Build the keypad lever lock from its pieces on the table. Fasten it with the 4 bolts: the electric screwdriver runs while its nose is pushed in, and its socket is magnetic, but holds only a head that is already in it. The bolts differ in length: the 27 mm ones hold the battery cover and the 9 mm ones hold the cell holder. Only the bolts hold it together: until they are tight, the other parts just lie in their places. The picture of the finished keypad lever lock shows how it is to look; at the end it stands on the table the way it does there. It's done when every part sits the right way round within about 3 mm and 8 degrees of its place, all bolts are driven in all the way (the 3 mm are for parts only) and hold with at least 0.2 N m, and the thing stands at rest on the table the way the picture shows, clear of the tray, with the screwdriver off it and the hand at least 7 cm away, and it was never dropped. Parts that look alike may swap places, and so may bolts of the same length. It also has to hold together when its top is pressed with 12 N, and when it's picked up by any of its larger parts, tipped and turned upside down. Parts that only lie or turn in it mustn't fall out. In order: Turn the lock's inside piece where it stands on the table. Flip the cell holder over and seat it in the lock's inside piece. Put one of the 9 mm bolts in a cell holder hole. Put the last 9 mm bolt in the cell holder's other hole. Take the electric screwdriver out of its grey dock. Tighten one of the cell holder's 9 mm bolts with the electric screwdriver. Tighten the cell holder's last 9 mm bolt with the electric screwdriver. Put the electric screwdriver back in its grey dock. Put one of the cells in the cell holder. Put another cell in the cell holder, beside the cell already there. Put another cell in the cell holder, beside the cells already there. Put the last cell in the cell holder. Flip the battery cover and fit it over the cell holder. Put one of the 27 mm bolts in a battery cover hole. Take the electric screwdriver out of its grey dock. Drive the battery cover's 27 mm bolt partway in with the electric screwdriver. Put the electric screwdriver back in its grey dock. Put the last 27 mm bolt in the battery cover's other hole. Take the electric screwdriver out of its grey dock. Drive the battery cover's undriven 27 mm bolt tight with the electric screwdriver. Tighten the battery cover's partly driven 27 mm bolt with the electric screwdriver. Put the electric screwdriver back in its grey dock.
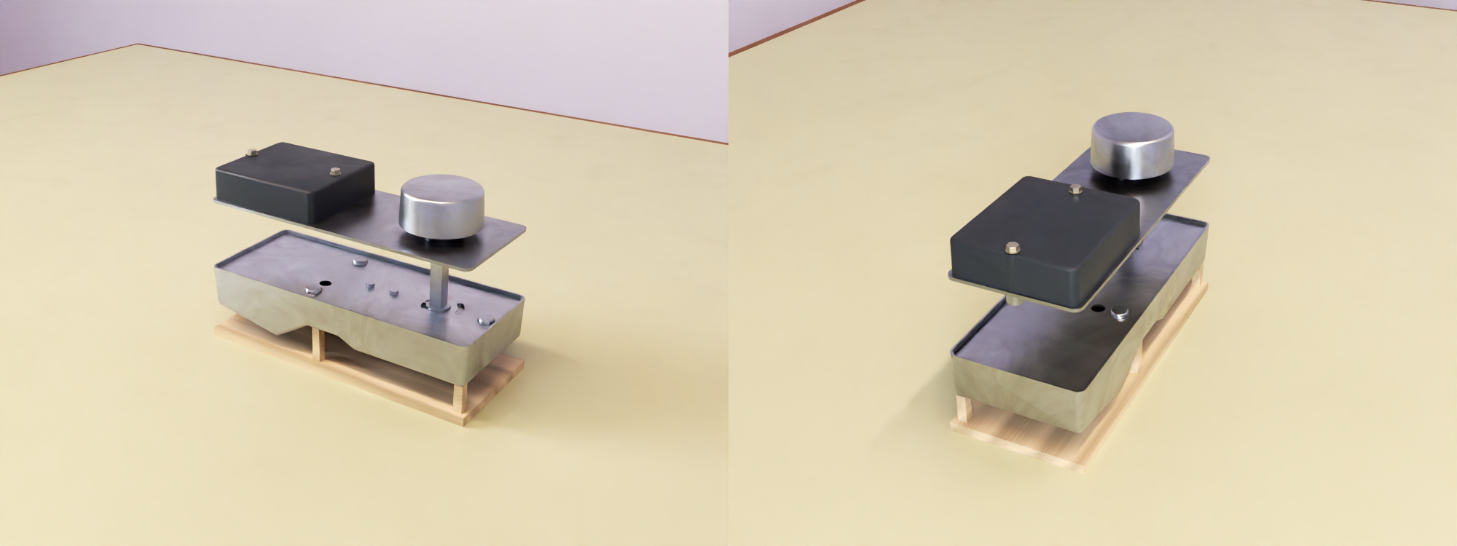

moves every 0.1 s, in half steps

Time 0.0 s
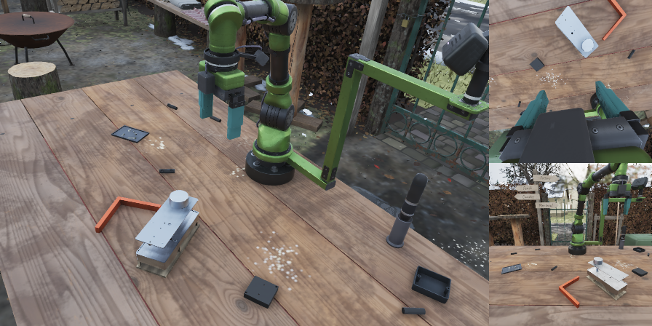C534 R494600431500600500439500579094e527558500

hold
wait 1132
R498494499500496500500
R494484500500492500500
R476494496500482500500
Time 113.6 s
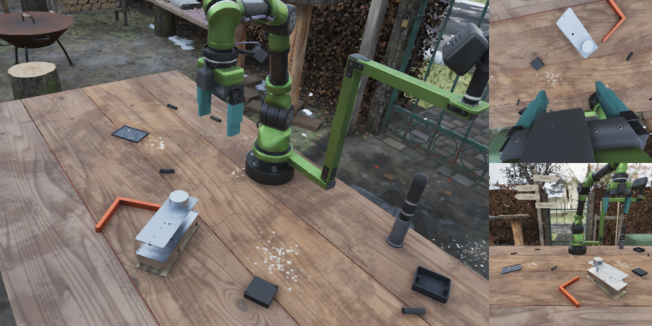C534 R493598431500600500436500576094e527559499

R454522492500472500500
R439550490500466500500
R437568488500466500500
R439578490500470500500
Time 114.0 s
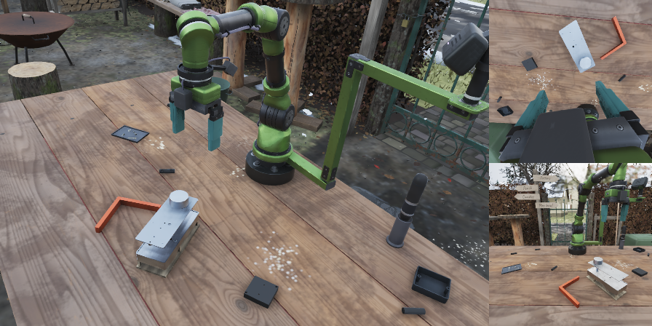C534 R480610429501600500419500558094e522561495

R444584491500474500500
R450588493498476501500
R459592493498478501500
R465596493501482502500
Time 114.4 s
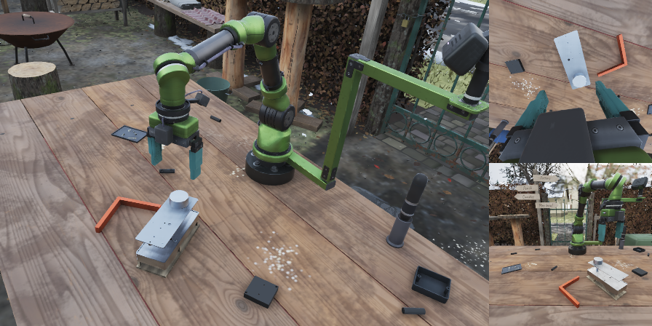C534 R470630427501600500410501543094e516564490

R472600495501484502500
R481596497500486500500
R489588497498488501500
R495570497498492501500
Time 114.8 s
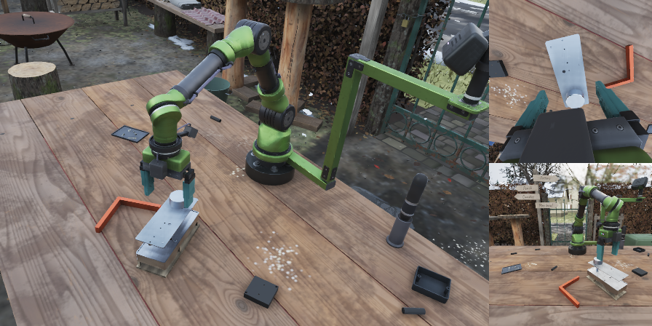C534 R466650426500600500406500534094e510567486

R498548501500496500500
R498524501
R500510500
hold
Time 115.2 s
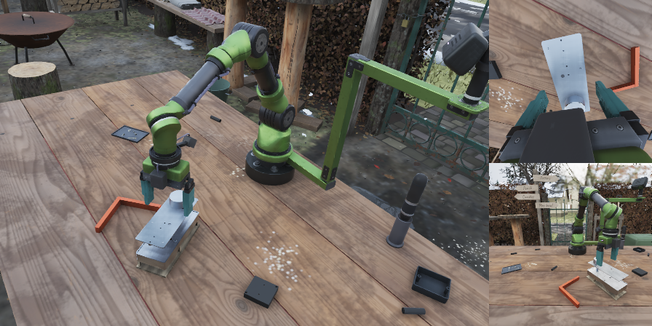C534 R466655426501600500406501533094e509569484

hold
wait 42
R500500500500500500497
R500510500500498500507
R500524500
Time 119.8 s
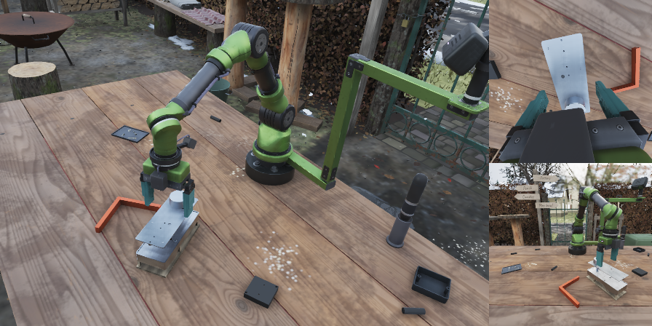C534 R466657426500600500405500532094e509569484

R501534502
R500536500
R500534500
R500526500
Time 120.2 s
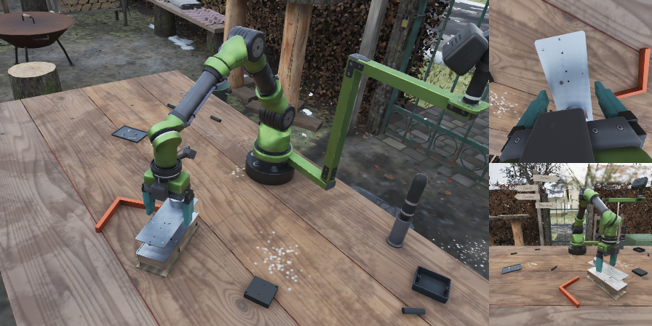C534 R466664426501600500405500532091e507571482

R500514500
hold
R500502500500500500503
hold
hold
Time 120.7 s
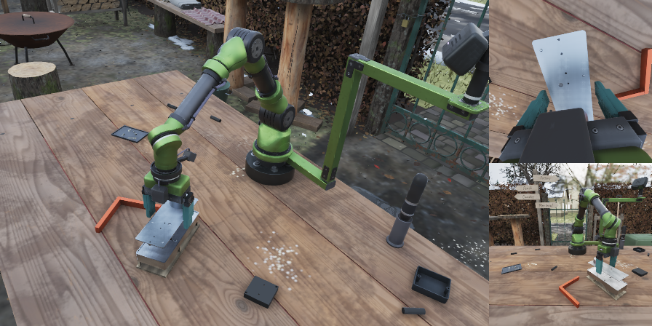C534 R466665426500600500405500532092e506571482

hold
R500500500500500500496
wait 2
R500500500500500500506
hold
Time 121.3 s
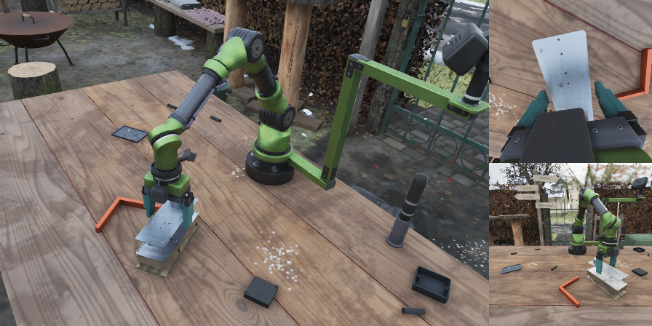C534 R466665426500600500405500532090e506571482

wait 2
R500500500500500500460
R500500500500500500460
R500500500500500500460
R500500500500500500460
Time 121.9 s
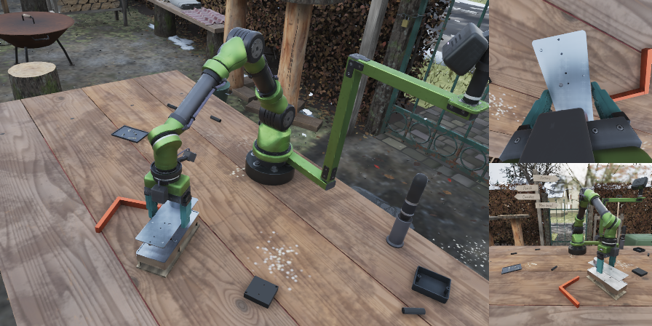C534 R466665426500600500405500532078e506571482

R500500500500500500490
R500500500500500500490
R500500500500500500490
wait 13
R500500500500498500500
R500500500500494500500
R500500500500488500500
R500500500500482500500
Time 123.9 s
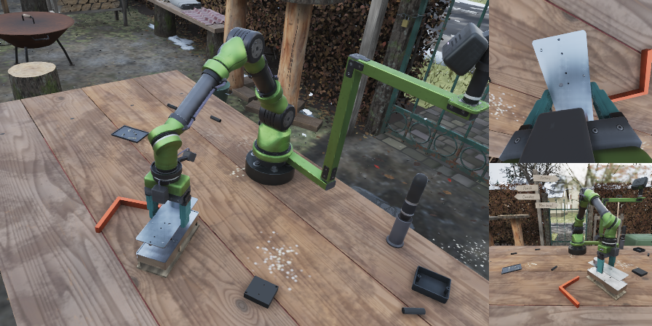C534 R466665426500600500405500530074e506571482

R500498500500476500500
R500498500500474500500
R502498499500472500500
R498498501500468500500
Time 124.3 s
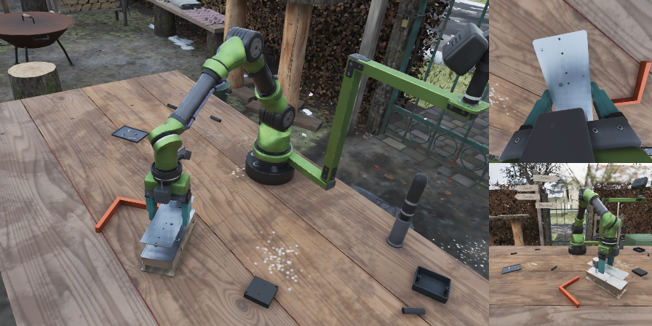C534 R466665427500600500401500513074e506571482

R499498498500466500500
R499498498500466500500
R500500500498464501500
R500500500498464501500
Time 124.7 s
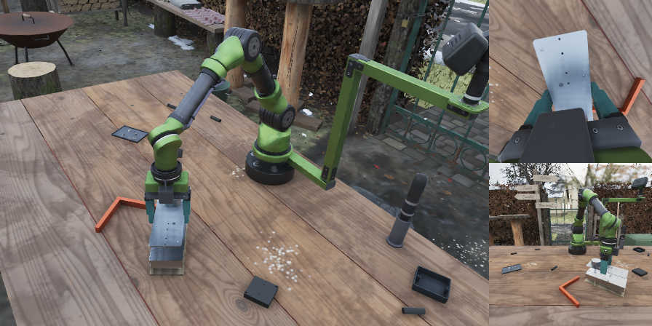C534 R466665426501600500400501493074e504571483

R498500501500462500500
R498500501500462500500
R500500500500462500500
R502500499500462500500
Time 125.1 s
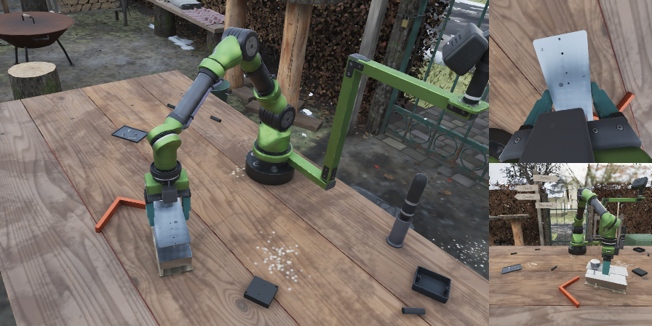C534 R466665427501600500407501464074e503571484

R502500499500464500500
R500500500500468500500
R500500500500470500500
R502500499500472500500
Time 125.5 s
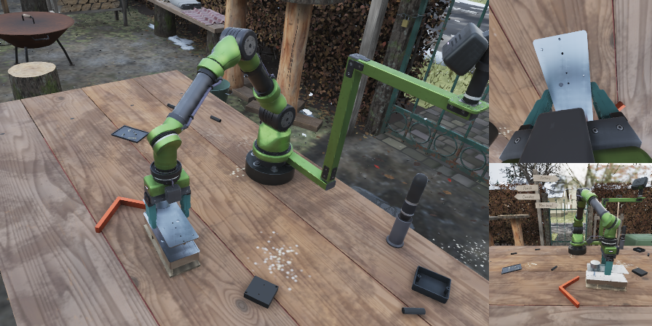C534 R466665427501600500415501448074e502572485

R500500500500474500500
R500500500500476500500
R500500500500480500500
R500500500500484500500
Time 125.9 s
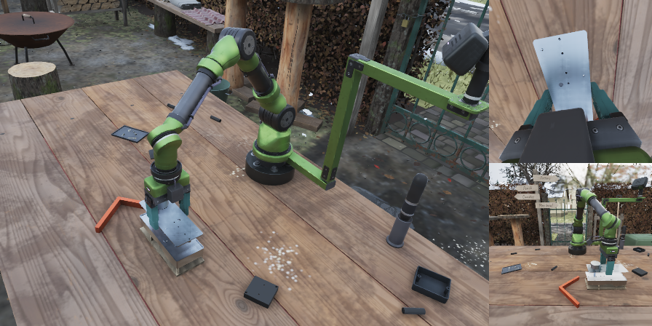C534 R466665427501600500424501435074e502572485

R499500498500488500500
hold
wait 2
R502500499498494501500
hold
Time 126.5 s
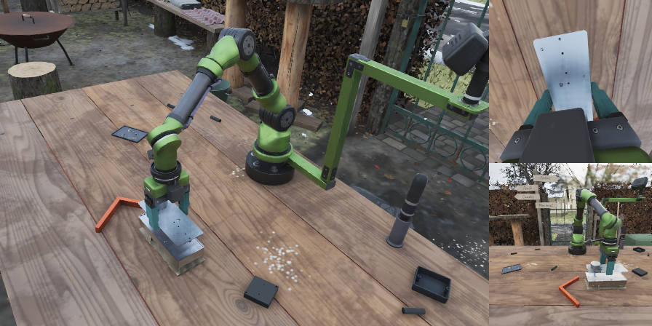C534 R466665427501600500425501433074e501572485

hold
hold
hold
R500500500498496501516
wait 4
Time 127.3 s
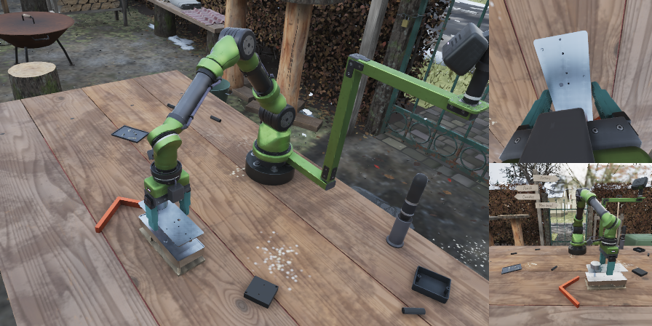C534 R466665427501600500426501432086e501572485

hold
hold
hold
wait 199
R500498500
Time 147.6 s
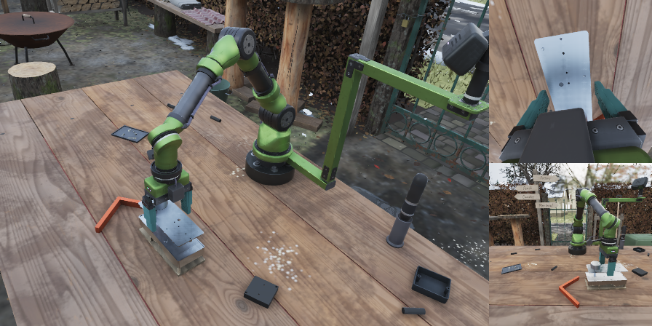C534 R466665427501600499427500432090e501572486

R500486500
R501470498502500501500
R511462493508496506500
R523464487514492513503
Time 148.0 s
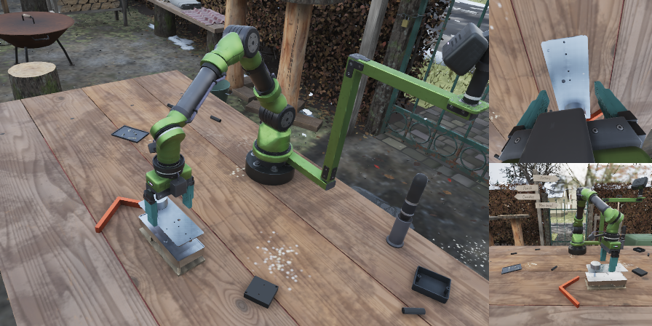C534 R468659426497600503428500430090e504570486

R545474475518490520500
R565486464520488521495
R575496457520488521500
R579502454518488522493
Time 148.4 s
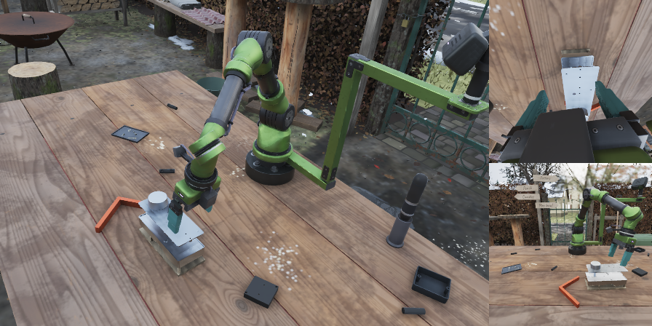C534 R482656418480597517435500424093e512571478

R579504454518488520500
R579508454518490520488
R579512454516490521500
R577516454514488521500
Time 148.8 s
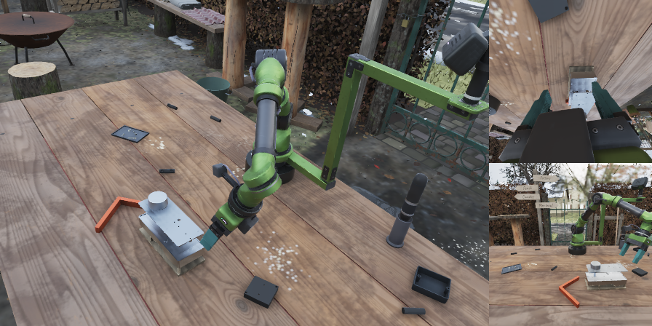C534 R499658408464589527441500419081e522577466

R575518455514490521500
R577522454514490521500
R573528455514488521500
R569534458515488523503
